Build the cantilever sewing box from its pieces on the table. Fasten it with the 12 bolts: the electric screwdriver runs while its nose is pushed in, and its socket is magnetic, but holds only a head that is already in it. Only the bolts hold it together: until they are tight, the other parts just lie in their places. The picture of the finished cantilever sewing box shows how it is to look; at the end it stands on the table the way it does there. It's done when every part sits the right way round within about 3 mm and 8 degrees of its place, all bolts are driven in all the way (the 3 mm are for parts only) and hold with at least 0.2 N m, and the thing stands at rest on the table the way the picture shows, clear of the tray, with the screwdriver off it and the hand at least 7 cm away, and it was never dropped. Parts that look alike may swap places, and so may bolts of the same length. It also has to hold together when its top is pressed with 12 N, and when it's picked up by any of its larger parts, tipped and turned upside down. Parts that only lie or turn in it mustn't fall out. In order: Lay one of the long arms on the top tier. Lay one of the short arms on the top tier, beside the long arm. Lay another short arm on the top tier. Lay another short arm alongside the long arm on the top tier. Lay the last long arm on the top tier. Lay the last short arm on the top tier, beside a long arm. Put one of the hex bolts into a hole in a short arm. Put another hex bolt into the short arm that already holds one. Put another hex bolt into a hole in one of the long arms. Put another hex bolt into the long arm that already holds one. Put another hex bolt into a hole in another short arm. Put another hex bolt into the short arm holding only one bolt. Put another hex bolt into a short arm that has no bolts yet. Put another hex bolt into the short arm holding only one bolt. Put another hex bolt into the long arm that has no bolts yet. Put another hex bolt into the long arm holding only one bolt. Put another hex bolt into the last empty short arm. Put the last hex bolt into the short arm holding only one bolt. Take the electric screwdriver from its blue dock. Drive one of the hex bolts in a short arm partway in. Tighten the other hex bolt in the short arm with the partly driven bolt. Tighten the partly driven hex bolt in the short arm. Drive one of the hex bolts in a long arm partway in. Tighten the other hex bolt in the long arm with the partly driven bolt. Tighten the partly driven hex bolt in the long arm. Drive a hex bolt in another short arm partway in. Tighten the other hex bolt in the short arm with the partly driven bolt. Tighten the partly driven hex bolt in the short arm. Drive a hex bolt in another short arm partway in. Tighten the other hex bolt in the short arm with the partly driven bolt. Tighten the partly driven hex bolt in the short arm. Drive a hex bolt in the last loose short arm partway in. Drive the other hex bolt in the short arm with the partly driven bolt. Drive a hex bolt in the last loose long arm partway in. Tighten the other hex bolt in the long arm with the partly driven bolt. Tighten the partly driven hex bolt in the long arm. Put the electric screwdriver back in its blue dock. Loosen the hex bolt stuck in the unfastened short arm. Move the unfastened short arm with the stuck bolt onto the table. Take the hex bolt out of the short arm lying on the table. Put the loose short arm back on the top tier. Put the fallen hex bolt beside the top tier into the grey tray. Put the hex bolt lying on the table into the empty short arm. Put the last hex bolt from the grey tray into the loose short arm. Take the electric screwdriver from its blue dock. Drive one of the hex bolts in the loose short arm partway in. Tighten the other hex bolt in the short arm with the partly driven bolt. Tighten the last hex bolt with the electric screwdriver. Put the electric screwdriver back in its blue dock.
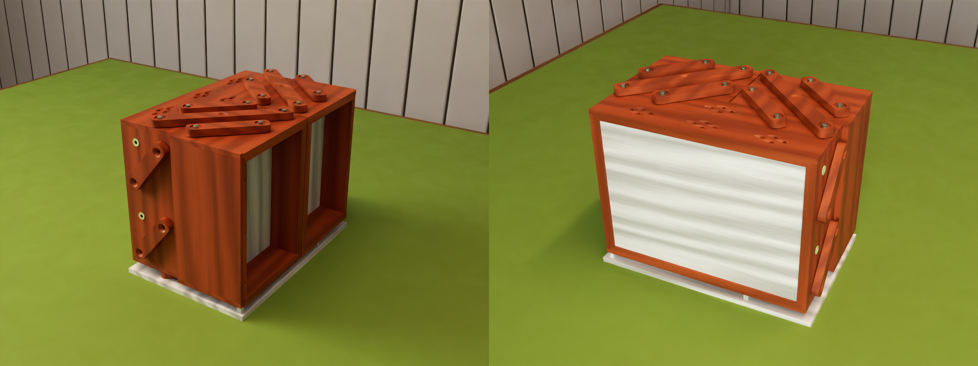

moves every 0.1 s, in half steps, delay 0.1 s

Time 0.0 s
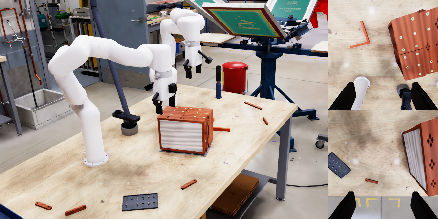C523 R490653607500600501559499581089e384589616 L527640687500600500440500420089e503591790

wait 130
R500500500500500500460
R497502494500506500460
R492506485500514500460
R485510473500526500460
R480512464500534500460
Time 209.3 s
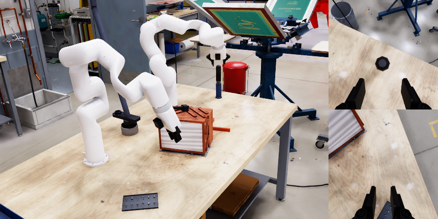C523 R498672573530594519555499417025e401587627 L578663814508587549598501482063e468591771

R453530404511498485500
R449530406510498483500
R445536409510496483500
R444536415512496481500
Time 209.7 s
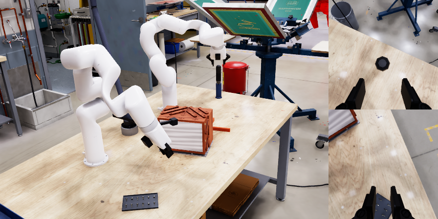C523 R489679553539589526557499418025e406588619 L578663814508587549598501482063e468591771

R440538423514496481500
R433544432516498478500
R426550445520498474500
R423556469521496472500
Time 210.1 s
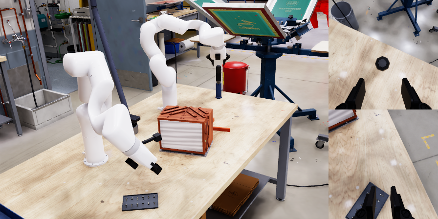C523 R476687537549580535559499419025e412593606 L578663814508587549598501482063e468591771

R414560486523496470500
R416564500523498470500
R420568504521498472500e495552424
R430574507520498476500
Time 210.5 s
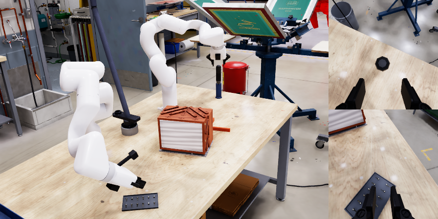C523 R459698533563562547561499420025e412601591 L578663814508587549598501482063e468591771

R448570507516498480500
R466560505
R490540503504498496500
R500516498
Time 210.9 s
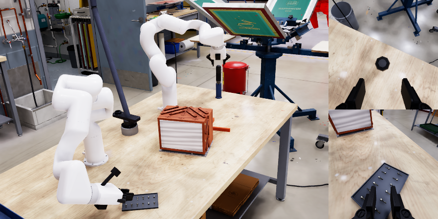C523 R448713534570547554561500421025e411612578 L578663814508587550598501482063e468591771

hold
hold
hold
hold
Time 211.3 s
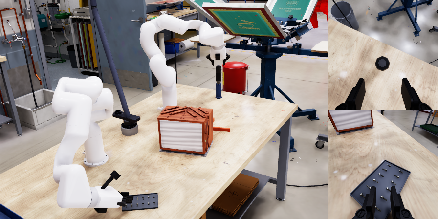C523 R448715534570547554562499421025e411613577 L578663814508587549598501482063e468591771

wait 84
R502500500
R506500501500492500500
R514500503500482500500
R522500504502472500500
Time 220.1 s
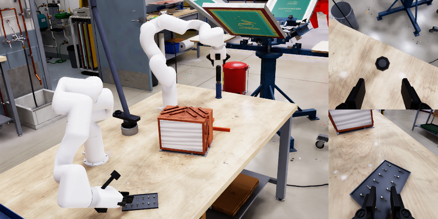C523 R448715534569547555563499422025e411613577 L578663814508587549598501482063e468591771

R526500503502468500500
R528500503500464500500
R531500505500462500500
R530502503500462500500
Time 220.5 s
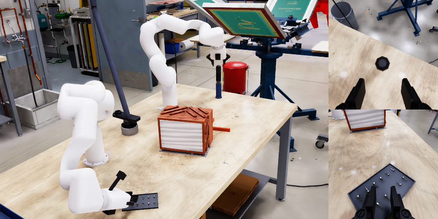C523 R453715535555547569578500438025e414619573 L578663814508587549598501482063e468591771

R528504501500462500500
R530506503500462500500
R528506503500464500500
R526508503502464500500
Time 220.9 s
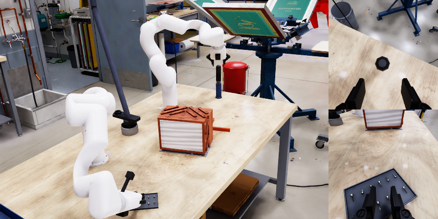C523 R459715535535547581592500461025e419628569 L578663814508587549598501482063e468591771

R528506501500462500500
R528508503500462500500
R528508501500466500500
R518510500502474500500
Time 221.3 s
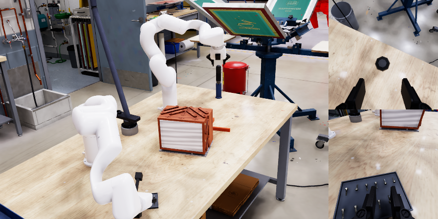C523 R465717536513547587599499486025e424640566 L578663814508587549598501482063e468591771

R512506501502482500500
R506502501
hold
R500500500500500500500
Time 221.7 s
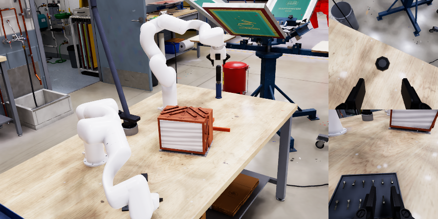C523 R468718536501546589600500500025e427650565 L578663814508587550598501482063e468591771

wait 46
R500500500500500500485
R500502500500496500500
R500506500500490500500
R502510500500486500500
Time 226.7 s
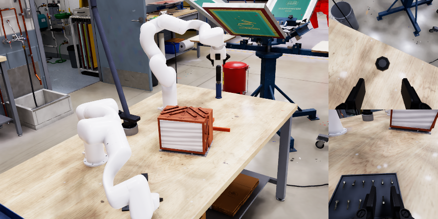C523 R468718536500547589600500500022e427651565 L578663814508587549598501482063e468591771

R502512500500486500500
R500512500500490500500
R500512502500492500500
R500510502
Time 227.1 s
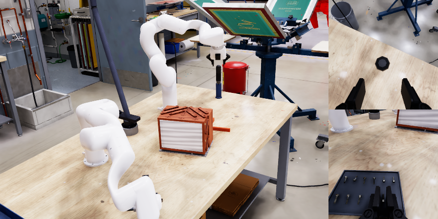C523 R468720536492547588600499509010e428660565 L578663814508587549598501482063e468591771

R500508502
R500506500
hold
R500504500
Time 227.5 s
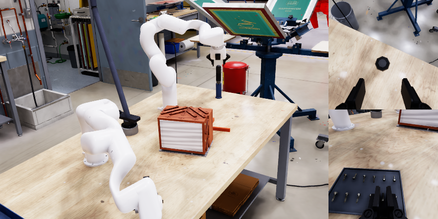C523 R468722536490547588599499511010e428664565 L578663814508587549598501482063e468591771

R500504500
R500500500
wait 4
R500500500500500500495
R500500500500500500495
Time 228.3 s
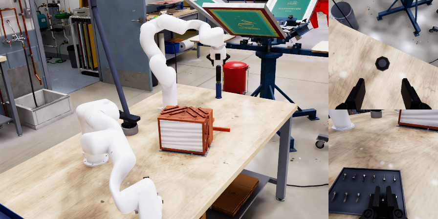C523 R468722536490547588599499511010e428665565 L578663814508587549598501482063e468591771

R500500500500500500495
R500500500500500500492
hold
hold
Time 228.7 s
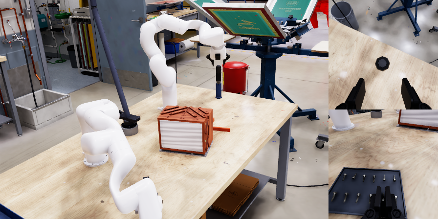C523 R468722536490547588599499511006e428665565 L578663814508587549598501482063e468591771

hold
hold
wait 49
R500496500
R500490500
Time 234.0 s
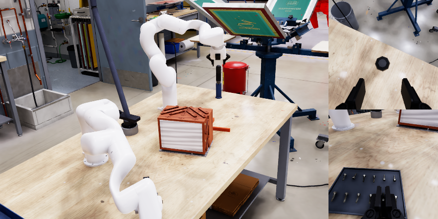C523 R468722536490547588599499511006e428665565 L578663814508587549598501482063e468591771

R500480500
R502470502
R509454513496504500500
R521436530492508499500
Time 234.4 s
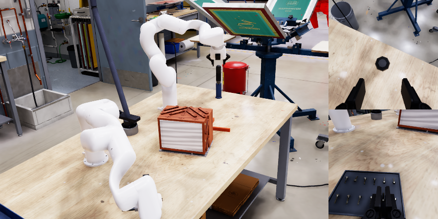C523 R468719536490547588599499511006e429660565 L578663814508587549598501482063e468591771

R532420545486512497500
R536418557484514500500
R538422565484516500500
R541428568484516500500
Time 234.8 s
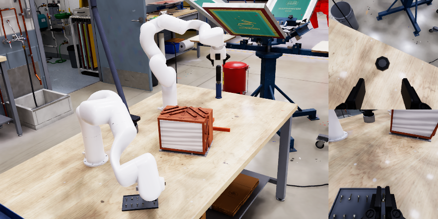C523 R474704545497553585600499504006e430629574 L578663814508587549598501482063e468591771

R543434570484518500500
R549436574482520502500
R552440577482520502500
R552446577480520502500
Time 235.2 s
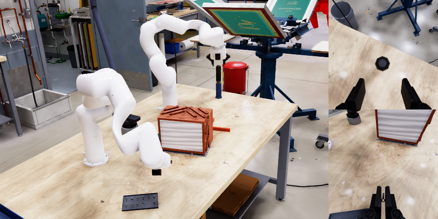C523 R483690559507563578600499491006e427607591 L578663814508587549598501482063e468591771

R550452580480520502500
R552450583480522504500
R552452583480522504500
R554454583480522504500
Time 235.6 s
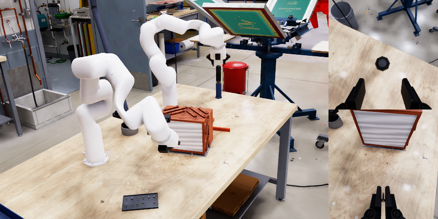C523 R493680575516573567597499477006e419594608 L578663814508587549598501482063e468591771

R554458583480520506500
R554458585480520506500
R554458585480522506500
R554460583481522508500
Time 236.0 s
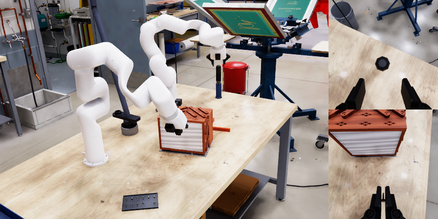C523 R505671593522582553593499463006e410588621 L578663814508587549598501482063e468591771

R552466581481522510500
R555466587481522510500
R555466587481522510500
R554470585481522510500
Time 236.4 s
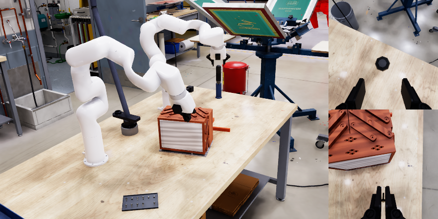C523 R516663610524589538586499449006e405587628 L578663814508587549598501482063e468591771

R554474585481522512500
R555482589483522512500
R557490589483522514500
R557504591483524514500
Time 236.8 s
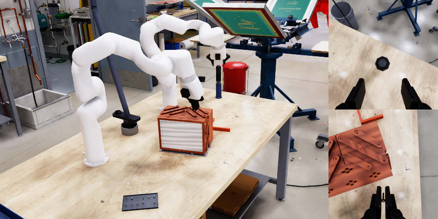C523 R527658627521595523577498436006e409588630 L578663814508587549598501482063e468591771

R552520585485522513500
R550534578487520511500
R533540553491514509500
R517536529494508505500
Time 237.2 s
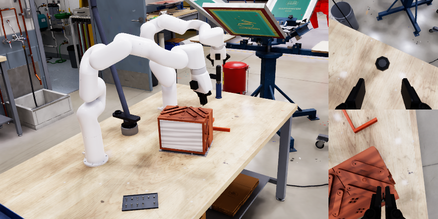C523 R537661645514599510566498425006e423592629 L578663814508587549598501482063e468591771

R507522505
hold
hold
R500500500
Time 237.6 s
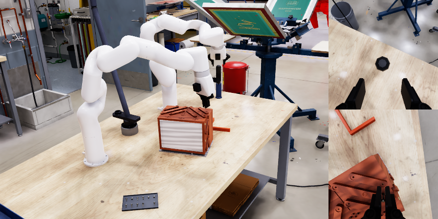C523 R540667648512599507564497423006e427594630 L578663814508587549598501482063e468591771

hold
hold
hold
hold
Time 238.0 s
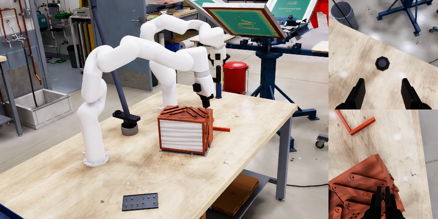C523 R540667648512599507564497423006e427593630 L578663814508587549598501482063e468591771

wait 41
R500504502
R502508504
R505512506
R505512506
R505510506
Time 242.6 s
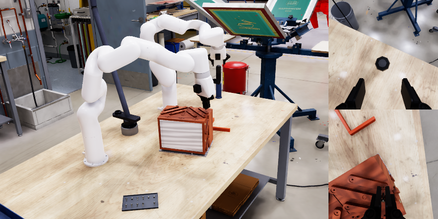C523 R540668649512599507564498423006e428594630 L578663814508587549598501482063e468591771

R504510504
R504512504
R504510502
R502508502
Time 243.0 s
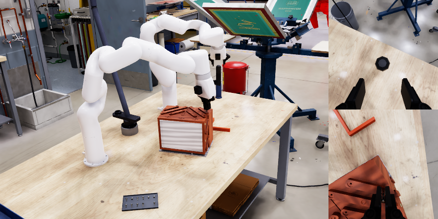C523 R541670650512599507564497423006e429594630 L578663814508587549598501482063e468591771

R500506500
R498506500
R498504498500500502500
R500504500495500509500
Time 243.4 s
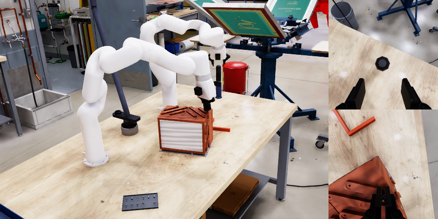C523 R541672650512599507564497423006e429595630 L578663814508587549598501482063e468591771

R504504502488500519500
R504504504482500524500
R504502502480500526500
R504502502480500526500
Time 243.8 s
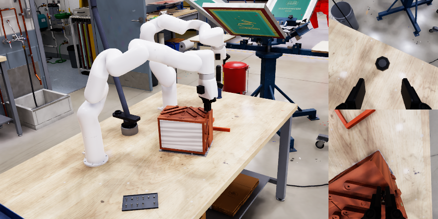C523 R542672650500600498564499423006e436599631 L578663814508587549598501482063e468591771

R504502502482500526500
R502504502488500517500
R500504500
R500502500
